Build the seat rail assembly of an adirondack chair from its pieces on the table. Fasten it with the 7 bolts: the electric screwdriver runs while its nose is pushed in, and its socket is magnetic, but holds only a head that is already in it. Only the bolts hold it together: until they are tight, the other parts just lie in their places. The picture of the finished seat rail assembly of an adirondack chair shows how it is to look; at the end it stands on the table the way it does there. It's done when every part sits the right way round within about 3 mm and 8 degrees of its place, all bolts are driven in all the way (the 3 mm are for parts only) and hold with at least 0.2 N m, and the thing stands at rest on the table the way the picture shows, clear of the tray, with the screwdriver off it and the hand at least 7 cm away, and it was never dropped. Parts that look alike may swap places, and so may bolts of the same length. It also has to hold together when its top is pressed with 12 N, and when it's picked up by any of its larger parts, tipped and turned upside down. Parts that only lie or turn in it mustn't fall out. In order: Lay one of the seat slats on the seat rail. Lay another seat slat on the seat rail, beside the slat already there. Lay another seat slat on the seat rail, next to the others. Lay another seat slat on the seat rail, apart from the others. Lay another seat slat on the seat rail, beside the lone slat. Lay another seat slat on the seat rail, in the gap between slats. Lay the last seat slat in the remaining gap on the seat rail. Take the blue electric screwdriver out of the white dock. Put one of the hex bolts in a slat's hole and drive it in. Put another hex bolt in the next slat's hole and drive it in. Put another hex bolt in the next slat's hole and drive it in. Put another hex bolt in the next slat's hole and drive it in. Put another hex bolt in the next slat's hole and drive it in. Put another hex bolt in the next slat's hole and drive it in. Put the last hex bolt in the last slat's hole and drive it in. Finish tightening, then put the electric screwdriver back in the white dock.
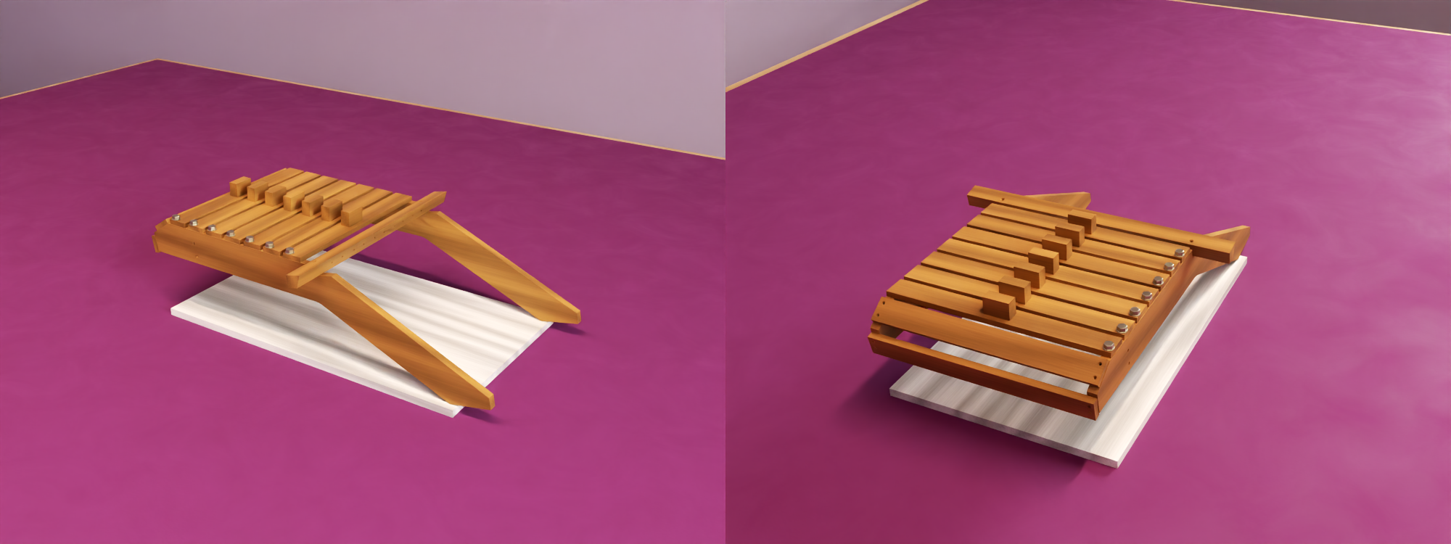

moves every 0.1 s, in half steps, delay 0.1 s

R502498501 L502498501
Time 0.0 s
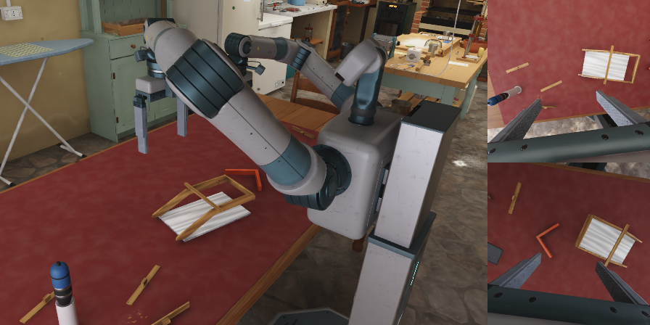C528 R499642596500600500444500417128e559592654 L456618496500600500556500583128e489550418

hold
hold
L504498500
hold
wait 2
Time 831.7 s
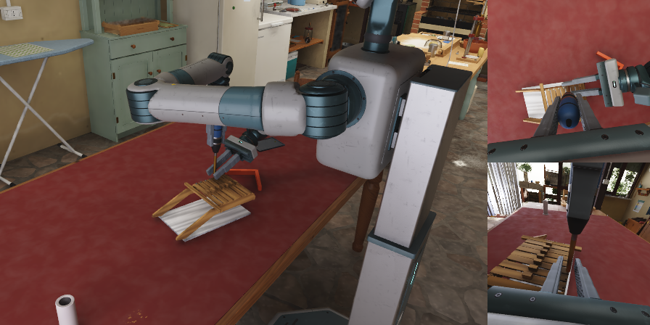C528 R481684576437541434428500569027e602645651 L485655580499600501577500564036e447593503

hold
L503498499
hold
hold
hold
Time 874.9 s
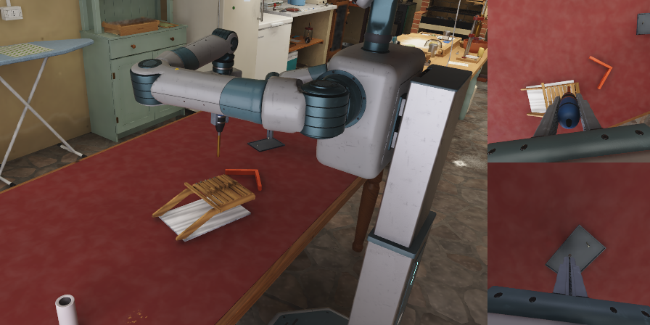C528 R539697695503600508408500540002e616606671 L487637584499600501576500564036e448582509

R442470348445504522500 L503496499
R439470346444504524500
R439470346444504524500 L503496497
R439470346445504527500e495526491
R439474346445504527500
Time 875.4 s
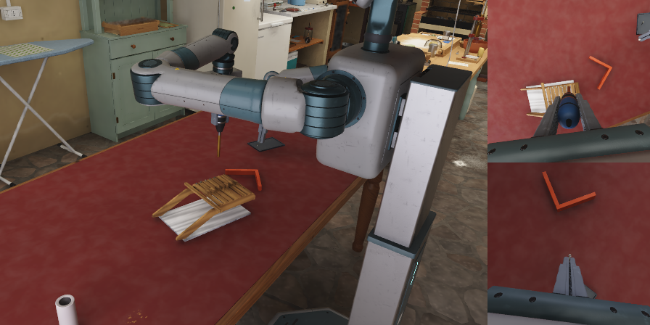C528 R527691665487595472409501542002e617608671 L487637584499600501576500564036e448582509

R436474347445504527500
R433474348445504527500
R429470353445504527500
R428466355445504527500 L501496498500498500500
R432468357446504525500 L500496496500488500500
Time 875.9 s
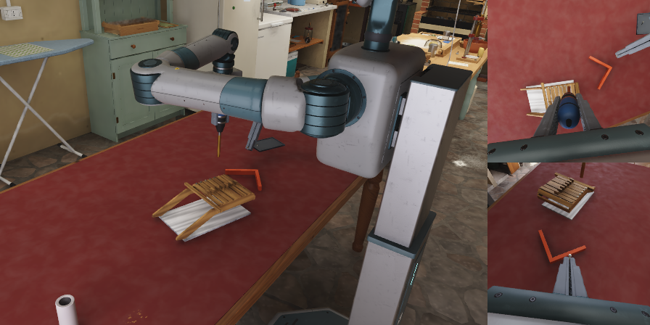C528 R513686635471574440410500544002e616616668 L487637584499600501576500564036e448582509

R437472356448504526500 L500496496500474500500
R438472357448506526500e476584459 L500496494500460500500
R440472358450506527500 L500498494500450500500e498498499
R445472368455506525500e473584450 L500498494500448500500
R451476380461504521500 L500498496500454500500
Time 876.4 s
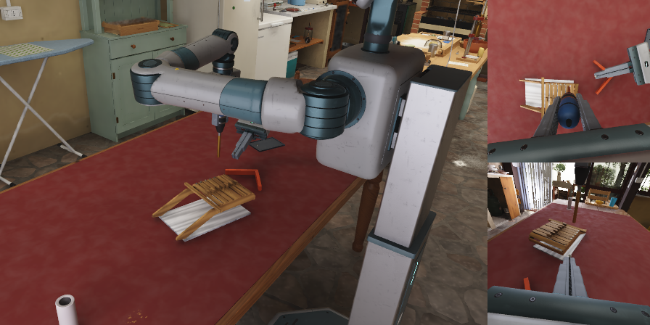C528 R500681606458542420412501547002e612632661 L487638584499600501560500580036e448582509

R455478395471502518500 L500496496500468500500
R459486402478502512500
R461488417486502507500
R466488431491502505500
R476492453
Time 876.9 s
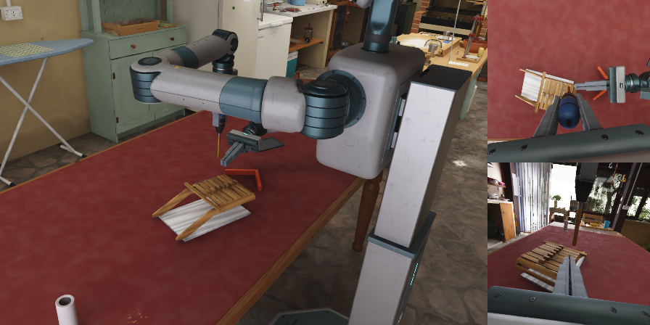C528 R490678586453522414412501548002e606645651 L487638583499600500545500589036e448581509

hold
hold
R500498496
hold
hold
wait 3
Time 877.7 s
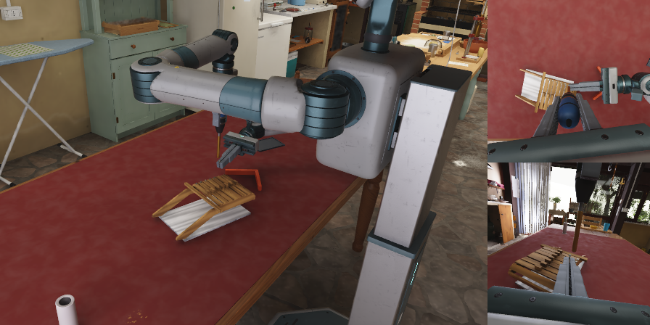C528 R488677582453521414413501548002e603648649 L487638583499600500545500589036e448581509

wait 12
L505500493
L509504489
L509510489
L508510490
L504508495
hold
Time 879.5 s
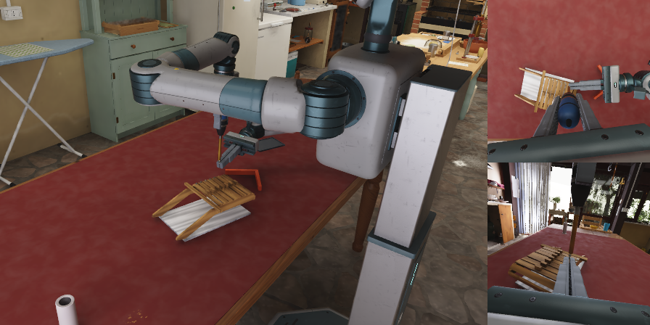C528 R488677582453521414413501548002e603647649 L488640582499600500545500589036e448582508

R501496498 L503500499
L504498500
R501496498503500497500 L504498500
R503496499508500497500 L504498500
R504498502516500492500 L503498499500504500500
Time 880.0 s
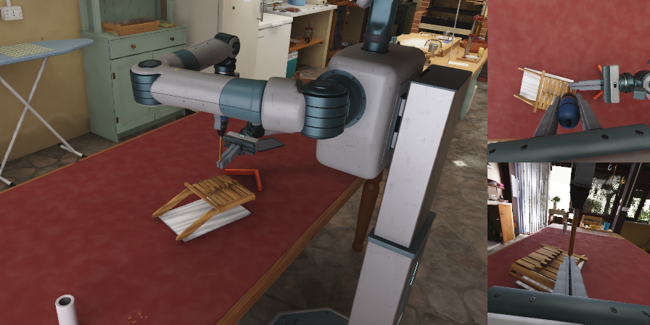C528 R488677582453522415413501549002e603647649 L489640583499600501545500589036e448582509

R504500500522500488500 L502496496500508500500
R504500502528500486500 L502496496500520500500
R504498502528500486500 L500498496501526498500
R502498501522500490500 L500498496501510498500
L500498496500482500500
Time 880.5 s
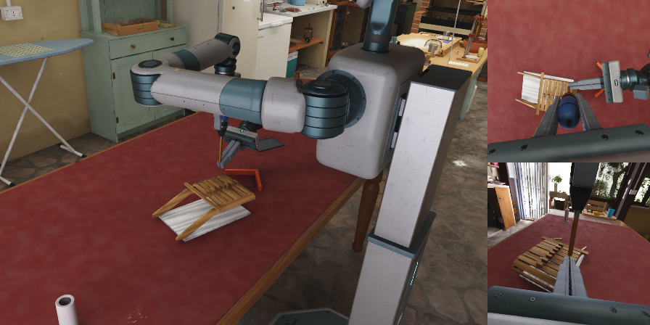C528 R489677583455539420413500549002e601639656 L489641583499600500554500584036e448583509

L502498496500460500500
L503498497500454500500
L503498499500474500500
L503498499500502500500
L501498498501518498500
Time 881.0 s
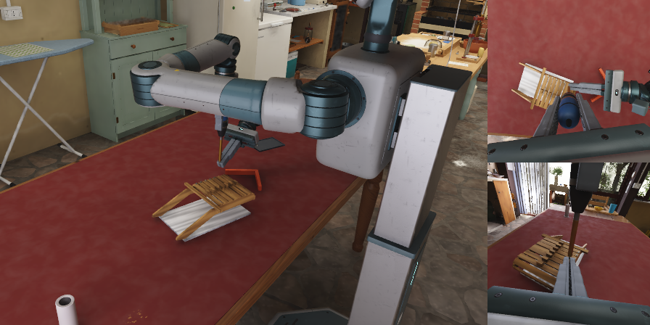C528 R489677583456542421413500549002e600635657 L489641583498600500535500594036e448583509

R501498498 L502498496501520498500
hold
hold
hold
L503496499500502500500
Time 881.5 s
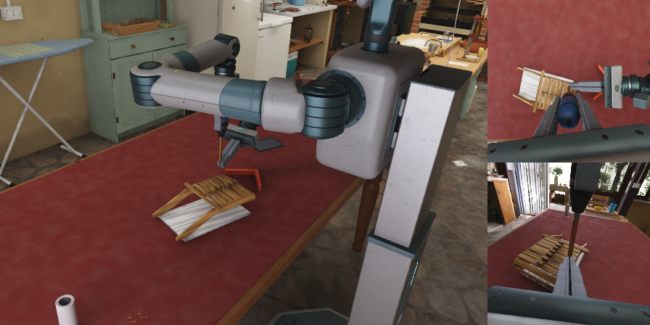C528 R489677583456543421413500549002e600635658 L489641583499600501544500590036e448583509

hold
hold
hold
L502498496
hold
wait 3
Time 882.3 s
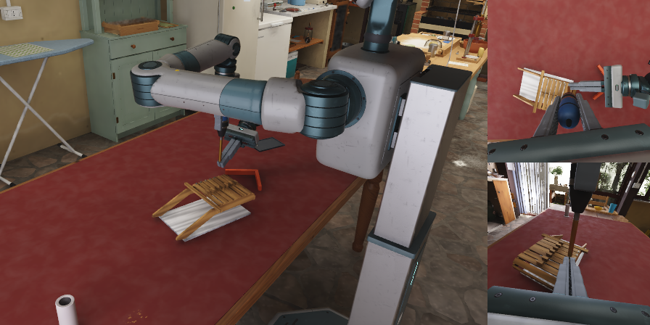C528 R489677583456543421413500549002e600635658 L489641583499600500545500589036e448583509

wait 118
R502498496500500500525
hold
hold
hold
hold
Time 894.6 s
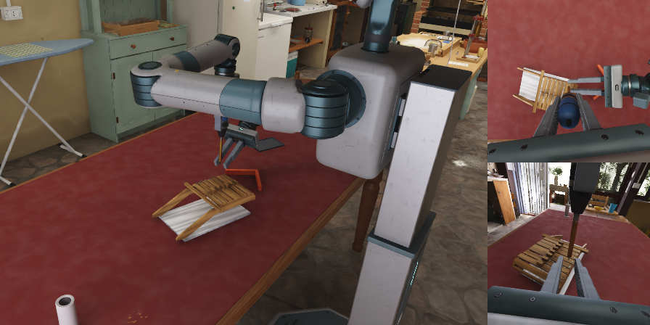C528 R489677583456543421413500549027e600635658 L489641583499600501545500589036e448584509

R497506492
R494514484
R490524478498500499500 L500500496500506500500
R489528476497500501500 L500510496500518500500
R490530478 L500520496500528500500
R494528484 L502526496500534500500
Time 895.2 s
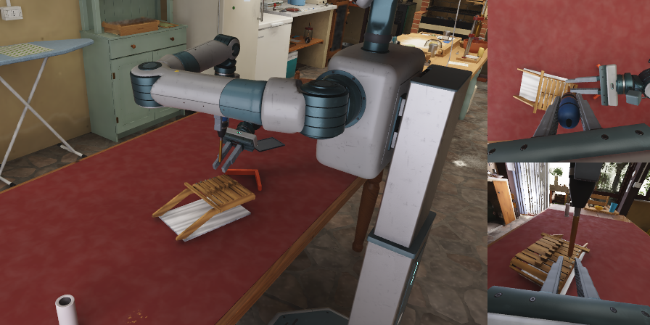C528 R487681581456542420413501548027e598638656 L489642583499600500548500588036e448584509

R499522491 L500528496500536500500
L499530497502536501500
R502504496 L499530497500536500500
L501528498500534500500
L501522498500526500500
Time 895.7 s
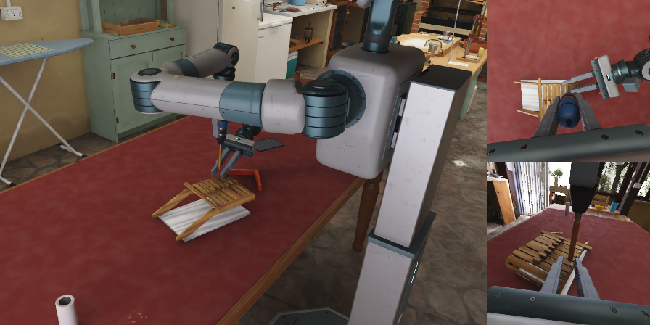C528 R487685579456541420413500548027e597641653 L488648582499600501568500573036e448588508

hold
hold
hold
L500496496500502500500
hold
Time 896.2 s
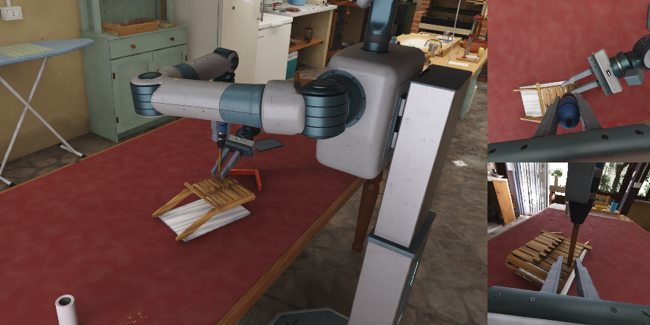C528 R486685579456541420413500548027e597641653 L488652583499600501576500565036e448590508

hold
L501496498
hold
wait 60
L501500498
L500506500
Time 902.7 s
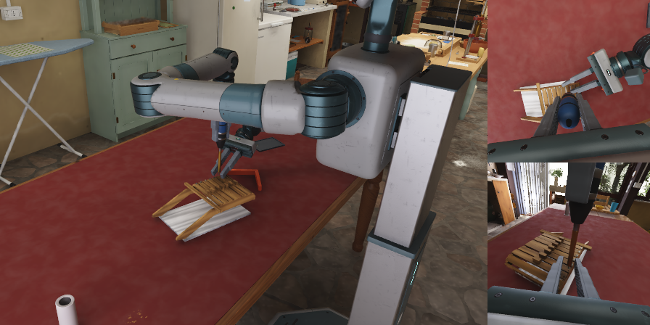C528 R486685579456541420413500548027e597641653 L488652583499600501576500564036e448590508

L500508500
L501506498
L499502497
hold
L500498500
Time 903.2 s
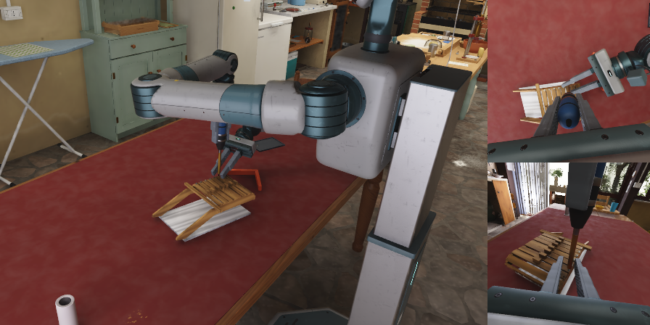C528 R486685579456541420413500548027e597641653 L488653583499600500576500564036e448591508

L504498502
L506498500
L506496496
L503496493
L499496491
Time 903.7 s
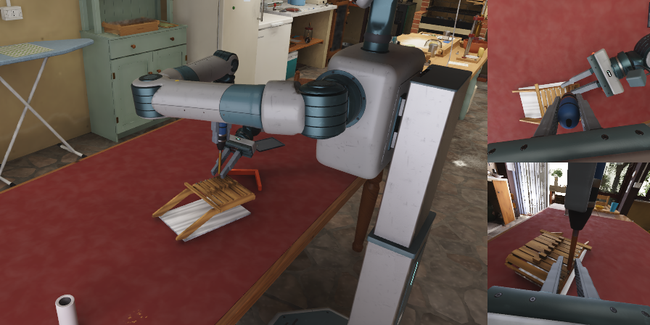C528 R486685579456541420413500548027e597641653 L489654583499600500576500564036e449591508

L497496492
L496498494
L496498498
hold
L501496503
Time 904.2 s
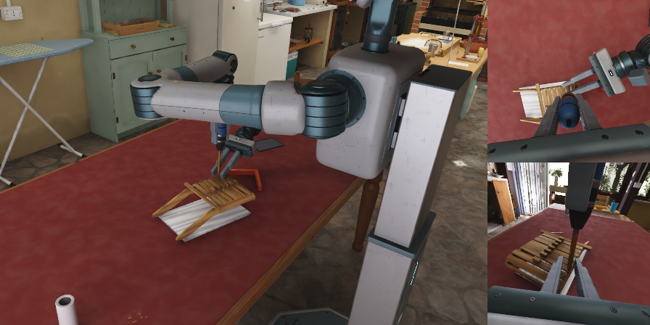C528 R486685579456541420413500548027e597641653 L488654582499600501576500565036e448591507

L504496502
L505496498
L504496495
L503496493
L501498492
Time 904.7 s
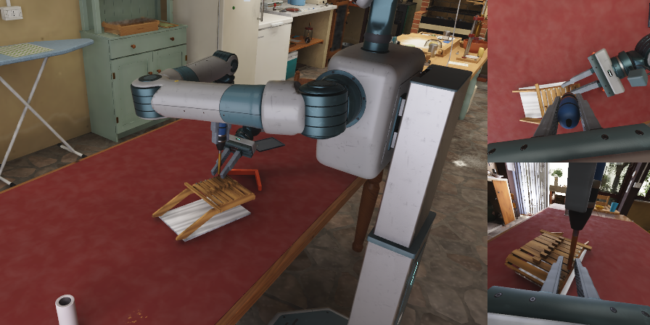C528 R486685579456541420413500548027e597641653 L488654583499600501576500564036e448591508

hold
L499498497
hold
hold
hold
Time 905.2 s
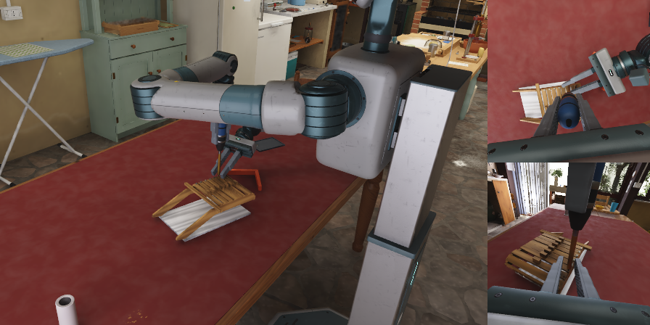C528 R486685579456541420413500548027e597641653 L488654582499600500576500564036e448591507

hold
hold
hold
hold
hold
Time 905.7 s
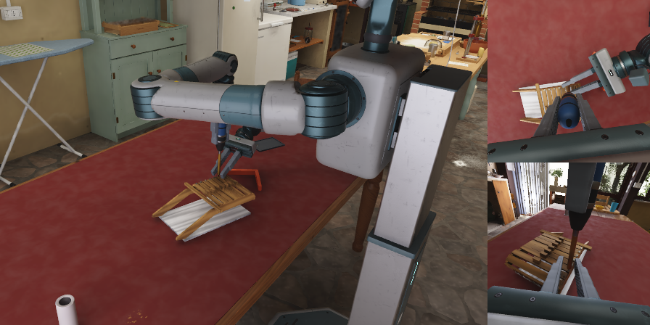C528 R486685579456541420413500548027e597641653 L488654582499600501576500564036e448591508

hold
hold
hold
hold
hold
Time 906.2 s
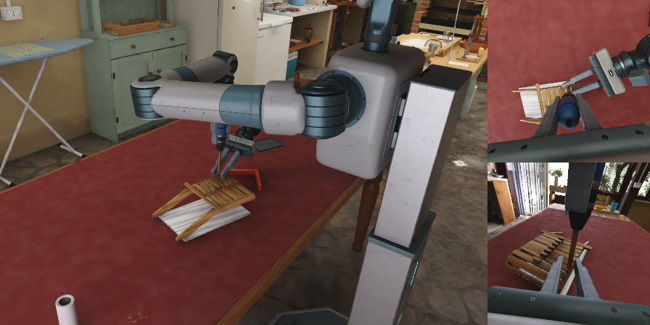C528 R486685579456541420413500548027e597641653 L488654582499600501576500564036e448591508

hold
hold
hold
hold
hold
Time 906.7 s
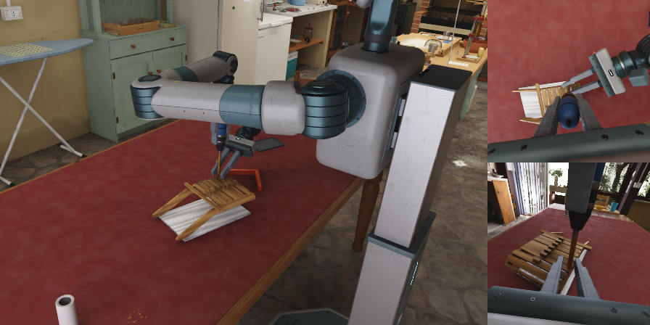C528 R486685579456541420413500548027e597641653 L488654582499600501576500564036e448591508

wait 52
L502498496
L502500496
L503502497
hold
hold
L501498498
hold
